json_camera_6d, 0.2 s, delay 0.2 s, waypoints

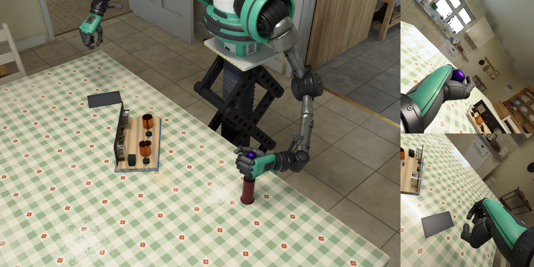R -451 -368 1763, 0 77 63, -53 54 -66, 4, tips 18 33 107, 18 61 108, 6 43 74, -10 40 66, -21 39 60. L 105 61 1315, -89 -34 31, 44 -46 77, 0, tips 35 -64 102, 20 -38 68, 5 -36 68, -9 -32 64, -22 -30 62. Base. Camera 1069, -1 -77 -63
{"right": {"position": [-0.451, -0.368, 1.763], "rotation": [0.851, 0.333, -0.406, -0.525, 0.540, -0.658], "gripper": 0.004, "thumb": [0.018, 0.033, 0.107], "index": [0.018, 0.061, 0.108], "middle": [0.006, 0.043, 0.074], "ring": [-0.010, 0.040, 0.066], "little": [-0.021, 0.039, 0.060]}, "left": {"position": [0.105, 0.061, 1.315], "rotation": [0.119, -0.820, -0.559, 0.445, -0.459, 0.769], "gripper": 0.000, "thumb": [0.035, -0.064, 0.102], "index": [0.020, -0.038, 0.068], "middle": [0.005, -0.036, 0.068], "ring": [-0.009, -0.032, 0.064], "little": [-0.022, -0.030, 0.062]}, "base": [0.000, 0.000, 0.000]}

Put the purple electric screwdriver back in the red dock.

{"right": {"position": [-0.451, -0.369, 1.763], "rotation": [0.851, 0.332, -0.406, -0.525, 0.539, -0.658], "gripper": 0.004, "thumb": [0.017, 0.033, 0.107], "index": [0.018, 0.061, 0.108], "middle": [0.007, 0.043, 0.073], "ring": [-0.010, 0.040, 0.066], "little": [-0.021, 0.039, 0.060]}, "left": {"position": [0.105, 0.059, 1.313], "rotation": [0.123, -0.815, -0.567, 0.443, -0.466, 0.766], "gripper": 0.000, "thumb": [0.034, -0.065, 0.102], "index": [0.020, -0.042, 0.061], "middle": [0.005, -0.040, 0.062], "ring": [-0.010, -0.038, 0.058], "little": [-0.022, -0.037, 0.052]}, "base": [0.000, 0.000, 0.000]}
